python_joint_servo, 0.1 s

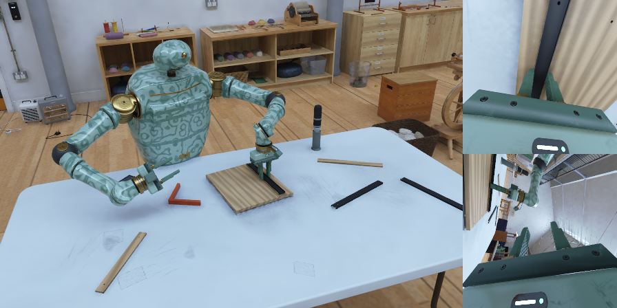R joints 63 71 -71 99 -9 73 93, 489 -221 194, 12 96 25, -61 -12 78, 43. L joints 92 32 -85 89 -135 108 12, 565 158 40, 0 1 -100, -19 -98 -1, 24. Torso joints 205. Base. Camera 1679 -773 893, -73 50 -46, 59 81 -5
right.servo_j([1.095, 1.235, -1.247, 1.732, -0.162, 1.280, 1.625])
right.gripper.move(0.043)
left.servo_j([1.610, 0.556, -1.490, 1.557, -2.354, 1.877, 0.206])
left.gripper.move(0.024)
torso.move(0.205)
base.move(0.000, 0.000, 0.000)

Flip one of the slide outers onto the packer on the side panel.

right.servo_j([1.096, 1.235, -1.247, 1.732, -0.162, 1.280, 1.627])
left.servo_j([1.611, 0.559, -1.490, 1.561, -2.353, 1.878, 0.207])
left.gripper.move(0.041)
